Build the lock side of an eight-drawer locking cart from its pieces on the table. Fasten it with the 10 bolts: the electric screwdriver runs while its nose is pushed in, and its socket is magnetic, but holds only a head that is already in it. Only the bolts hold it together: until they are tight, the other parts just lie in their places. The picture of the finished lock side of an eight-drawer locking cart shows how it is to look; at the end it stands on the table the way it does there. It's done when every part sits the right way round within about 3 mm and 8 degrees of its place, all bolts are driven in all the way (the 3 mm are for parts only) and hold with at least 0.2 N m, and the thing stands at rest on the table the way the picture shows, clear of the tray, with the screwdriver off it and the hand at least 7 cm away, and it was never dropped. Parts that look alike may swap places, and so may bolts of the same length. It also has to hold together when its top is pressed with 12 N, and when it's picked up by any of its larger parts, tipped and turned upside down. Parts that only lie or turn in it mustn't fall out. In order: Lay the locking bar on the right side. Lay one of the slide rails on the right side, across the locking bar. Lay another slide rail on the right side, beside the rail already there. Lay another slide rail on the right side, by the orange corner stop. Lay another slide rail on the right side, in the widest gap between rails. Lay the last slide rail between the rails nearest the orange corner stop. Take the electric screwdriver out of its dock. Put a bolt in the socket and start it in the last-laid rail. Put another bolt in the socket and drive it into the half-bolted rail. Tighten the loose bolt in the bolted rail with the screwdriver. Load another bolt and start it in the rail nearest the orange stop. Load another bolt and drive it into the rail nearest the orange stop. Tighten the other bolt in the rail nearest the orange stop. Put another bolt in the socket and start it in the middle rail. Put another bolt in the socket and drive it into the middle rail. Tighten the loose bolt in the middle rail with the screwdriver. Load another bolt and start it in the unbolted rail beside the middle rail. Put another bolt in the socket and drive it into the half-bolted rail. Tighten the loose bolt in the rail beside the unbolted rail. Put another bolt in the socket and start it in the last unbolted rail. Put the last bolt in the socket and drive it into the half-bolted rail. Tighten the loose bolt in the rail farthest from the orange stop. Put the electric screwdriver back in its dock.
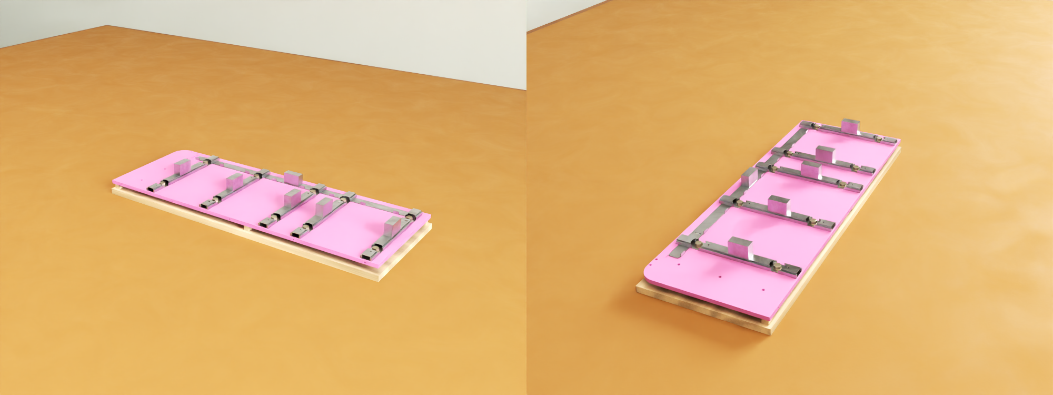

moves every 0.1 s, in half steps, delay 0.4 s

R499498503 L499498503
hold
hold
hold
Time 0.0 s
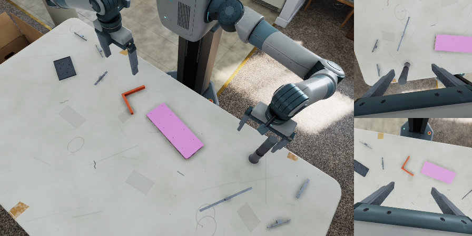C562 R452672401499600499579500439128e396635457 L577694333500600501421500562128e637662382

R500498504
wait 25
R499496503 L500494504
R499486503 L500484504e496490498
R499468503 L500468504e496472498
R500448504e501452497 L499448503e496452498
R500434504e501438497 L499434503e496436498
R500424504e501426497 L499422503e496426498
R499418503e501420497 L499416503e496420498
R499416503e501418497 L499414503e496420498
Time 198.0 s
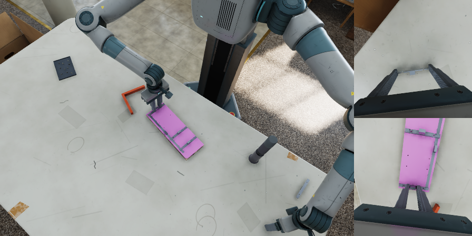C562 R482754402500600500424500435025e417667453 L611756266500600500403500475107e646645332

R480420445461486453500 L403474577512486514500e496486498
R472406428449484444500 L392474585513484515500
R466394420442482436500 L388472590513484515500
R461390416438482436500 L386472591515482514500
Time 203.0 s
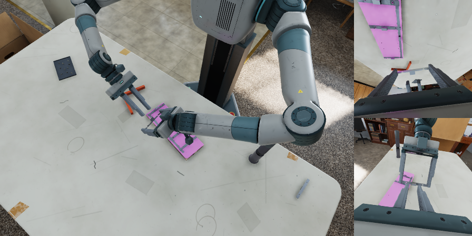C562 R473717374563559450439499421029e406669488 L479724367447574541438500421107e591640322

R521518484
R518514487
R514508492
hold
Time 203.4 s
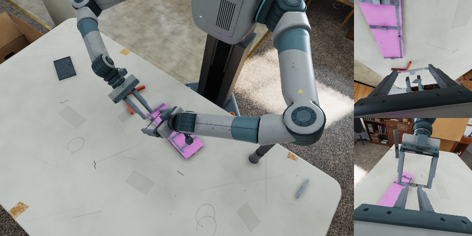C562 R476720371564558450439500421029e408672485 L479724367447574541438500421107e591640322

R504500500
hold
R503498501500500500470
hold
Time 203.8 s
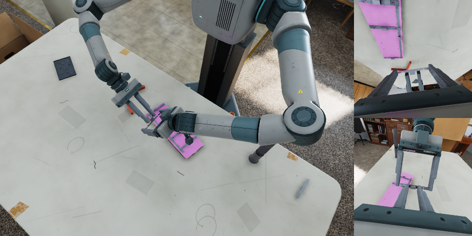C562 R479723368564558450439500421029e409673482 L479724367447574541438500421107e591640322

hold
hold
hold
hold
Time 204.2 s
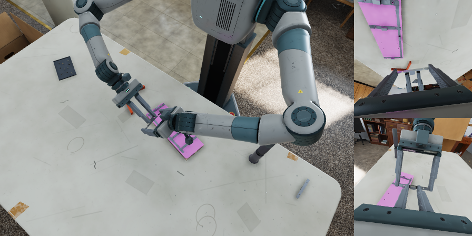C562 R479723368564558450439500421017e409673482 L479724367447574541439500421107e591639322

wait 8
L502498503500500500517
hold
hold
L501498502
hold
hold
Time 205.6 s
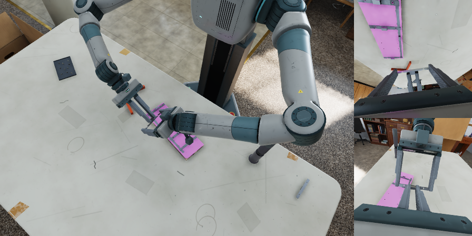C562 R479723368564558450439500421016e409673482 L479724367447574541438500421124e591640322

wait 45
L506492499
R500496504 L514482492
R492488509 L527466482
R483480519 L541454474
R482482524506502506500 L558456469497502499500e561474497
R492494530514502513500 L572468465495502496500
R517522529528504525500 L586488457493502492500
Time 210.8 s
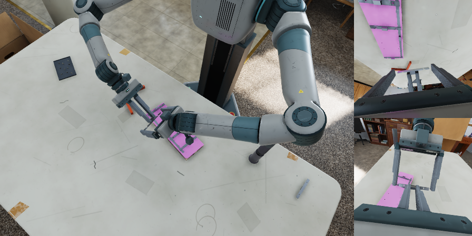C562 R479723368564558450439500421016e409673483 L480723367447574541439500421124e593639322

R540550530540508537500 L601508451492502491503
R563570529552512551500 L609520437491502489500
R569580532560514560500 L613524428489502488500
R572584532561518566500 L612526422488502486500
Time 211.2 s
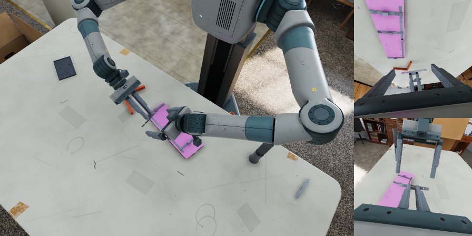C562 R476721372561562452438501422016e407667484 L489717361448576540438499421124e604634322

R571584535560518567500e594474294 L608524419488502486503e571494512
R563576533552518562500 L604526417488502486495
R552568530542514552500 L601526419489502485500
R536564523528510537500 L600524417488502486500
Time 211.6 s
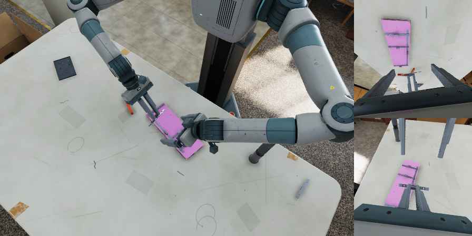C562 R488734377536590474432506427016e412659461 L508720349454581536437498422127e619634323

R523564517517506522500 L601524419488502486500e550498515
R513556511509504511500e538530469 L600526421488502486500
R507544508 L598526422488502486500
R502524503 L601524423489502485500
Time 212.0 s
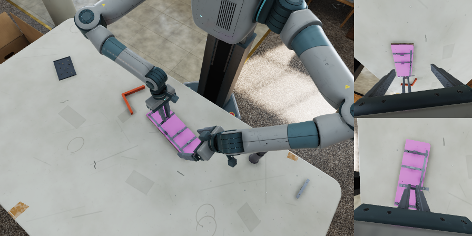C562 R497746382505600496425501434016e428658435 L525725336460586531436498423122e630634326

L607526425488502484500
L612526426487502485500
L616526429487502485500
L619526434488502486500
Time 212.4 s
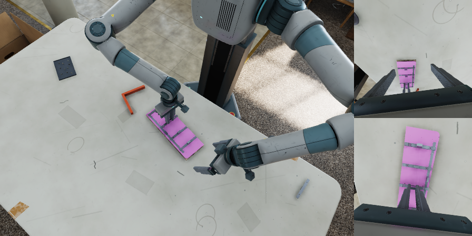C562 R498754383500600500424500436016e432663431 L541729323466591526435498424122e638633328

L619524438488502486500
L623524445488502486500
L624524451488502486500
L630526457489502485500e550504527
